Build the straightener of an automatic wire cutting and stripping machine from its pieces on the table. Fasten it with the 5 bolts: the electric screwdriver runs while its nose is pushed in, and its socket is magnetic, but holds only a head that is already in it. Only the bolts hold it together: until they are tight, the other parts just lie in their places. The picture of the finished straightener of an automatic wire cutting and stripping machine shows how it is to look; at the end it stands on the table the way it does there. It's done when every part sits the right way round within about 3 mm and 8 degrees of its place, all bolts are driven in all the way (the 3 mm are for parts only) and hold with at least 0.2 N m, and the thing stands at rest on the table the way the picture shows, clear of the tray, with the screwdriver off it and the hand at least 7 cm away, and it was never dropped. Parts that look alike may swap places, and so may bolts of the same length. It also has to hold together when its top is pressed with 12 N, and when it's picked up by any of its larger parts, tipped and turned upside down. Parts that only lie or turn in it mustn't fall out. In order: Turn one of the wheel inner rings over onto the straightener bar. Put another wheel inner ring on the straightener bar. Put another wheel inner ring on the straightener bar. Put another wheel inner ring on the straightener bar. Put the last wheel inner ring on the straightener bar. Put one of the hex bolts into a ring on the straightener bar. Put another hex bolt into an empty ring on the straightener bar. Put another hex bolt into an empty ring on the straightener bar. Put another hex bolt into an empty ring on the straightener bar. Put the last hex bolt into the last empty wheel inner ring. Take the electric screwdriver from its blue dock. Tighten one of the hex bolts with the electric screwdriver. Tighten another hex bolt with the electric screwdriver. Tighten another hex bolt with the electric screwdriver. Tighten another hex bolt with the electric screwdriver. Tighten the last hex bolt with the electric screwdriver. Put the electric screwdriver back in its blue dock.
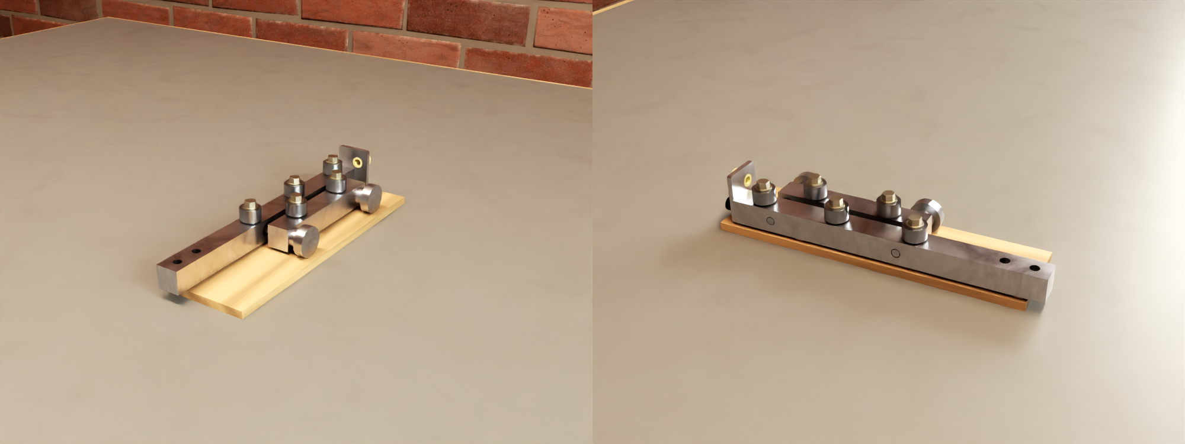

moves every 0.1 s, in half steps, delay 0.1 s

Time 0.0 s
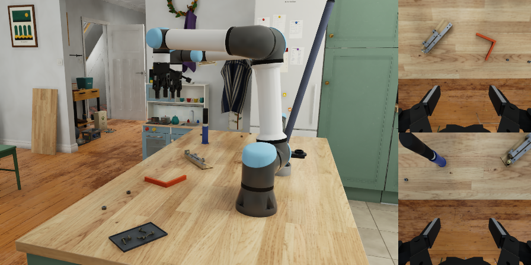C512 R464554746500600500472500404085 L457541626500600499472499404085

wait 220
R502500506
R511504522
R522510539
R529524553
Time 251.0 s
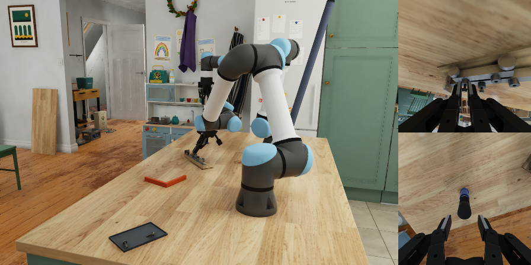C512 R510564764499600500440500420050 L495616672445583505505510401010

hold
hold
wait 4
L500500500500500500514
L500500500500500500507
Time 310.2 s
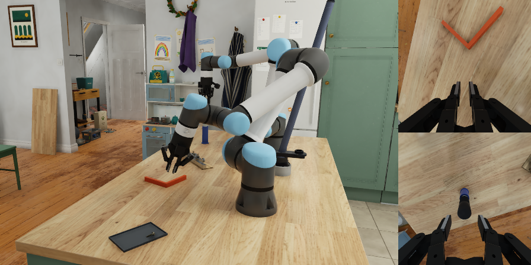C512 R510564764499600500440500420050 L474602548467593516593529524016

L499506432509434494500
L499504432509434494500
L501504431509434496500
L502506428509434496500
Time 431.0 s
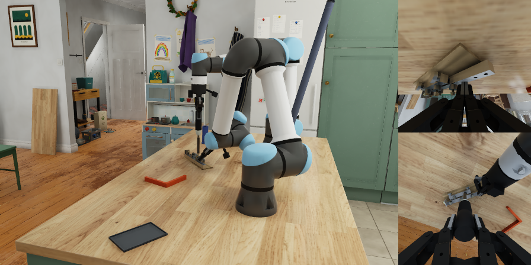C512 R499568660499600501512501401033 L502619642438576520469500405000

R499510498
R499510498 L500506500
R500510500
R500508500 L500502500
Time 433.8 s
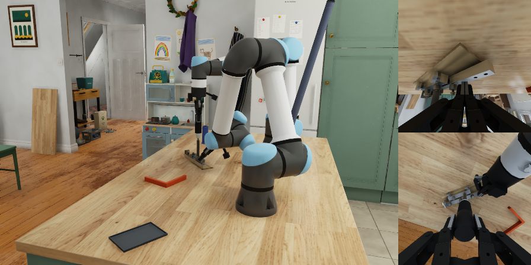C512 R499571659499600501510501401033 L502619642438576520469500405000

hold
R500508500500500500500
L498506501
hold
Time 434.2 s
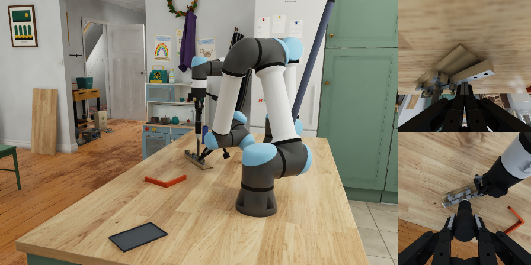C512 R499572659499600500510501401033 L502619642438576520469500405000

R500498500 L500500500
hold
hold
hold
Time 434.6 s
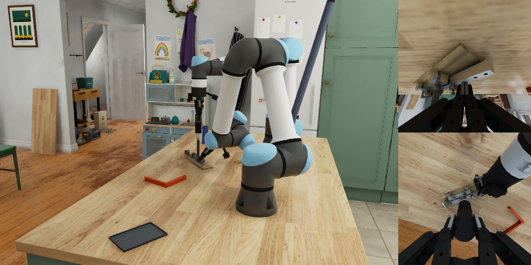C512 R499571659499600501510501401033 L502619642438576520469500405000

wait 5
L500502500
R500502500 L498504501
R500496500 L498506501
R500490500
R500480500 L500502500
R500472500
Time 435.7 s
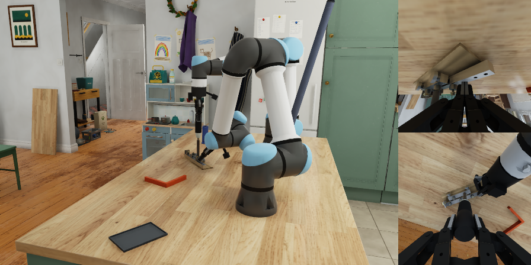C512 R499570659499600500510501401033 L502619642438576520469500405000

R499476492 L498506501
R497486482
R495494472500498500500
R498500467 L498504501
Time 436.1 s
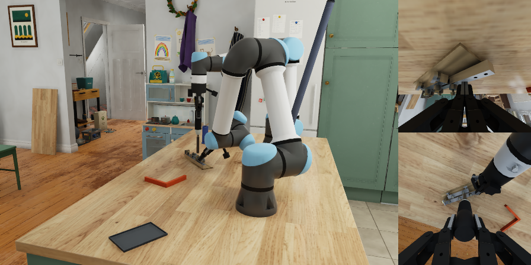C512 R498566656499600501511501401033 L502619642438576520469500405000

R496502469
R497504475
R499506486498498501500 L498506501
L500502500
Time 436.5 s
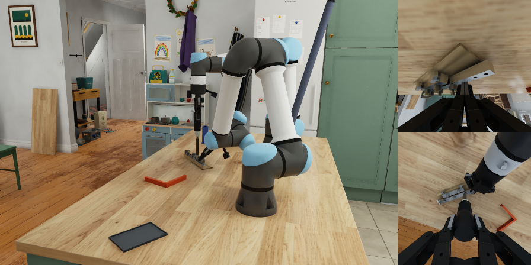C512 R498567651499600501511501401033 L502619642438576520469500405000

L498506501
hold
R500498500
L500502500
hold
hold
L498506501
hold
hold
L500502500
hold
hold
L498506501
hold
hold
L500502500
hold
hold
L498506501
hold
hold
L500502500
hold
hold
L498506501
hold
hold
L500502500
hold
hold
L498506501
hold
hold
L500502500
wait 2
L500506500
hold
L500502500
R500500500
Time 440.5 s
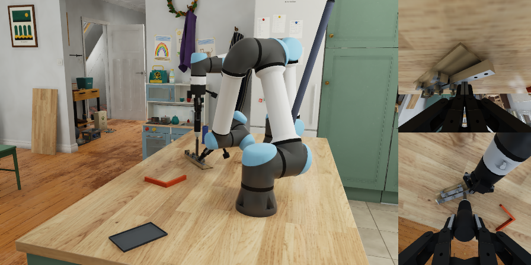C512 R498567650498600500512500401033 L502619642438576520469500405000

R501504502
R499508503 L500506500
R499510503
R502496499 L500500500
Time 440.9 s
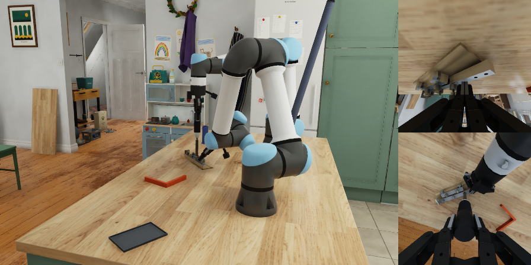C512 R498568651498600499512500401033 L502619642438576520469500405000

hold
hold
hold
hold
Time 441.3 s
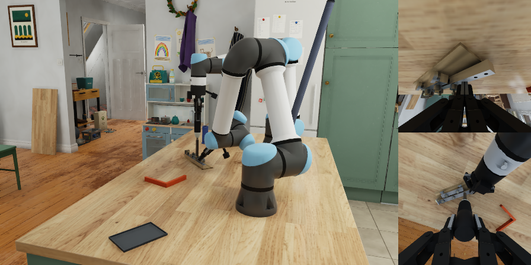C512 R498568651499600500512500401033 L502619642438576520469500405000

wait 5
R500500500
hold
R500502500
hold
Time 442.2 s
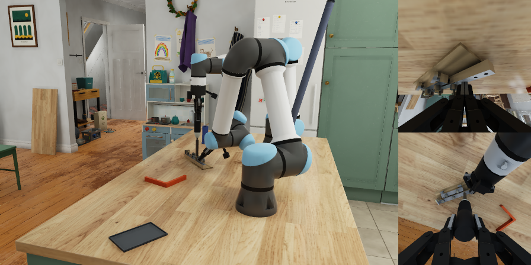C512 R498568651498600500512500401033 L502619642438576520469500405000

hold
R500500500
hold
hold
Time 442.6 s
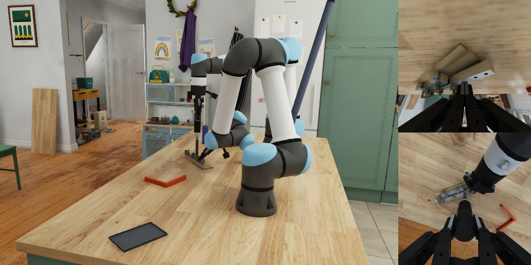C512 R498568651498600500512500401033 L502619642438576520469500405000

hold
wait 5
R500498500
R500494500
R500490500
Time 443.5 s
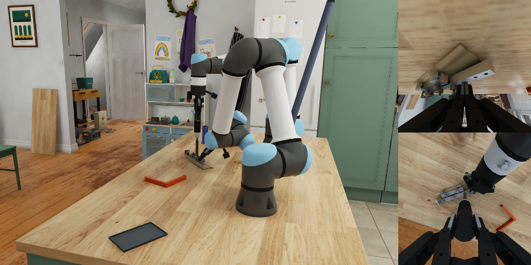C512 R498568651498600500512500401033 L502619642438576520469500405000

R500484500
R500484500
R500484500
R497486499
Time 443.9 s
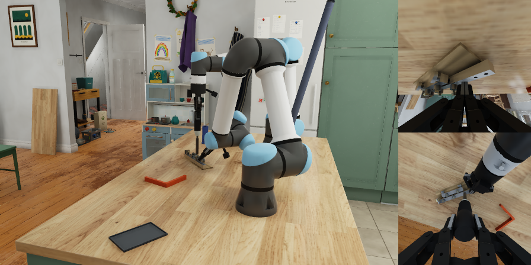C512 R498566651498600500512500401033 L502619642438576520469500405000

R491488499
R487492499
R487492499
R490492497
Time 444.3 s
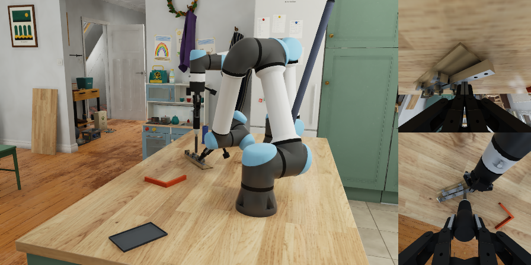C512 R496564650499600500512500401033 L502619642438576520469500405000

hold
hold
hold
hold
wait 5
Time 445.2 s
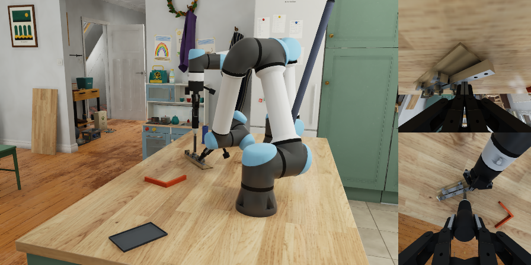C512 R495563650498600500512500401033 L502619642438576520469500405000

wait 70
R503504501
R505512502
R507514502
R506512500
R504508500
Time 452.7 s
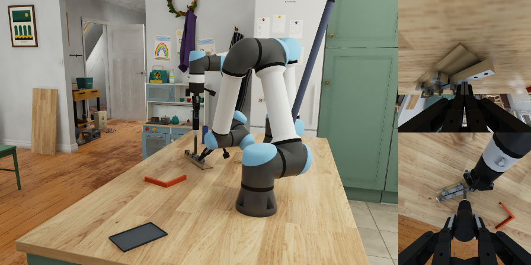C512 R496565650498600500512500401033 L502619642438576520469500405000

R503504501
hold
R500498500
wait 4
R500500500
R502504499
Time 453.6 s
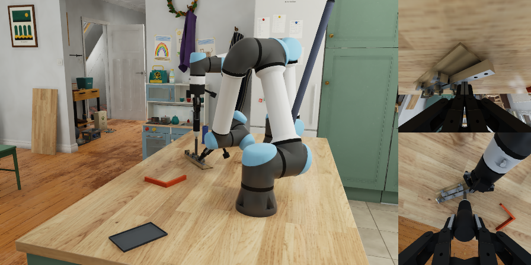C512 R497567651498600500512500401033 L502619642438576520469500405000

R502508499
R504508500
R505508502
R503510503
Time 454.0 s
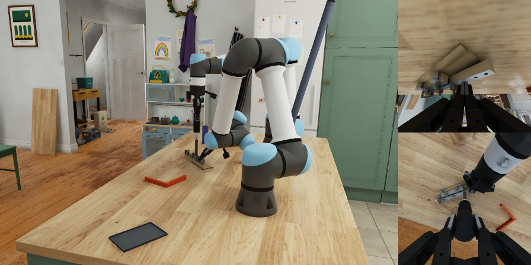C512 R497568650498600500512500401033 L502619642438576520469500405000

hold
R500504500
R500504500
R500506500
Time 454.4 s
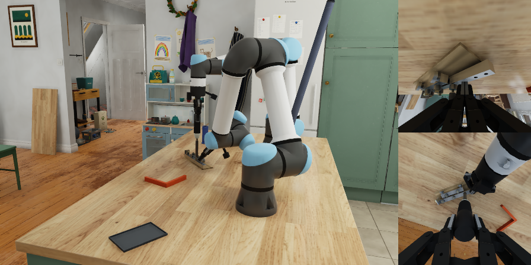C512 R498569651498600500512500401033 L502619642438576520469500405000

R500506500500502500500
hold
R500506500
hold
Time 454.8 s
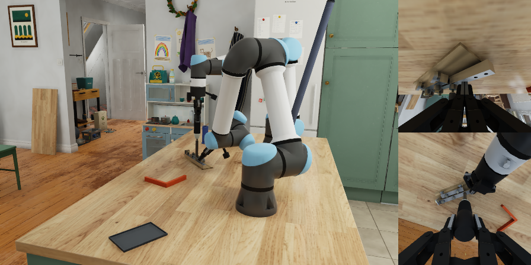C512 R498570651498600500511500401033 L502619642438576520469500405000

R500506500
R500508500
hold
hold
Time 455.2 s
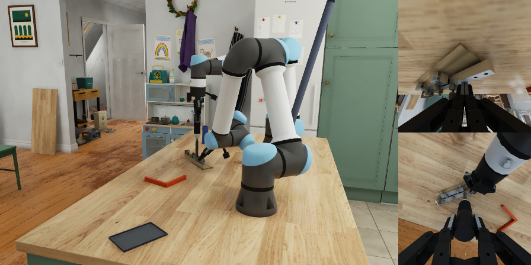C512 R498570651498600500511500401033 L502619642438576520469500405000

hold
R500508500
hold
hold
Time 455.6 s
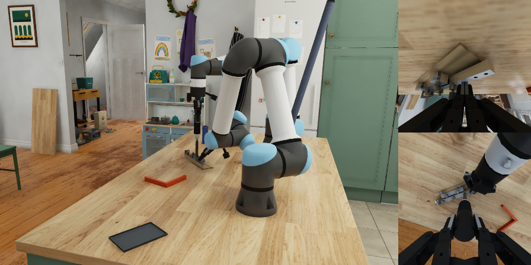C512 R498570651498600500511500401033 L502619642438576520469500405000

hold
hold
hold
hold
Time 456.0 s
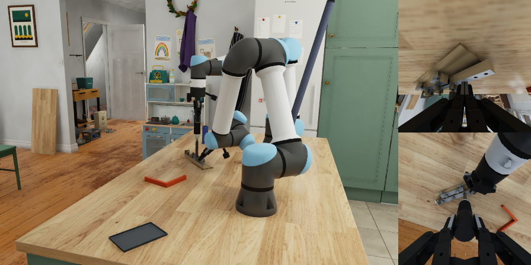C512 R498570651498600500511500401033 L502619642438576520469500405000

hold
hold
hold
R500506500500502500500
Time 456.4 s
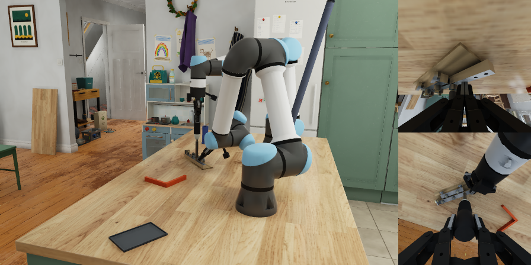C512 R497571651498600500511500401033 L502619642438576520469500405000

R500508500
R500510500
hold
R500508500
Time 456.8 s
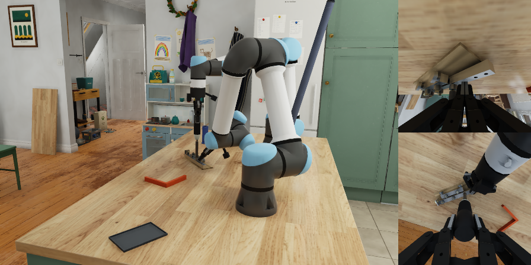C512 R497571651499600500510500401033 L502619642438576520469500405000

hold
R500510500
hold
hold
